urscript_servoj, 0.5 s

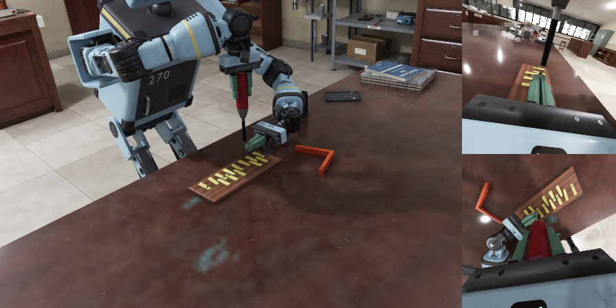R joints 129 15 -82 77 -83 103 -96, 554 -56 266, -1 -1 -100, -35 -94 1, 33. L joints 81 25 -72 73 -30 45 -98, 550 -38 77, -1 -100 -8, -100 1 0, 2. Torso joints 375. Base. Camera 1437 -889 731, -66 58 -48, 69 72 -8
servoj([2.2541, 0.2578, -1.4305, 1.3391, -1.4482, 1.7912, -1.6779]) # right
rq_move(178) # right
servoj([1.4164, 0.4348, -1.2497, 1.2821, -0.5320, 0.7823, -1.7146]) # left
rq_move(249) # left
set_torso([0.375])
set_base([0.000, 0.000, 0.0000])

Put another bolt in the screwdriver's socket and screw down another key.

rq_move(254) # right
servoj([1.4161, 0.4161, -1.2510, 1.2768, -0.5368, 0.7687, -1.7108]) # left
rq_move(244) # left
